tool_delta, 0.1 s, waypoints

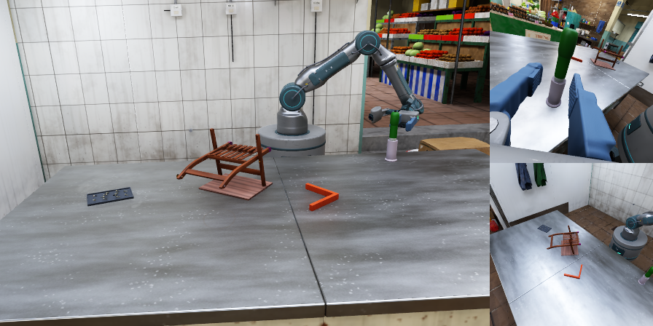R 618 403 1628, -62 12 -78, -78 1 62, 48. Base. Camera 534, -1 32 95, 100 3 0

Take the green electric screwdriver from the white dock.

R495500515499500500500 B500501500
